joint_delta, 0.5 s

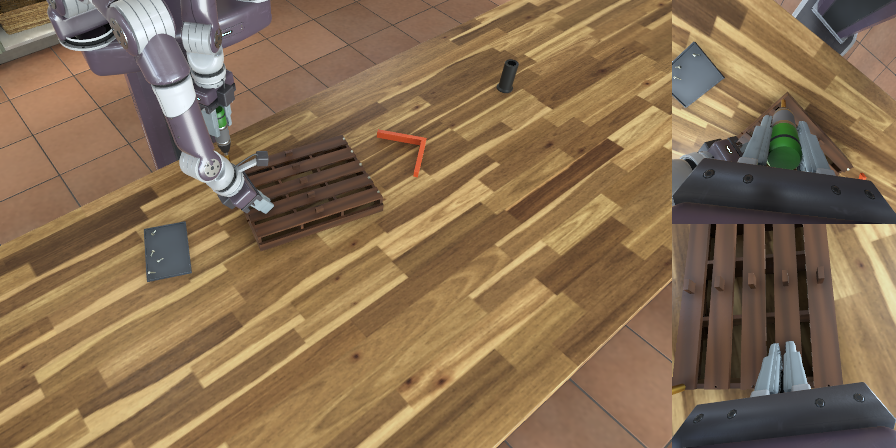R joints -11 60 29 78 81 32 24, 444 7 60, 1 53 -85, 100 0 1, 8. L joints -42 25 28 115 0 13 72, 289 -17 190, 0 0 -100, -50 87 0, 33. Torso joints 795. Base. Camera 1247 -292 1022, -54 33 -77, 51 86 1

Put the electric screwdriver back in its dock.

R499504500498500498501501 L501500502501498493501468 B500500500
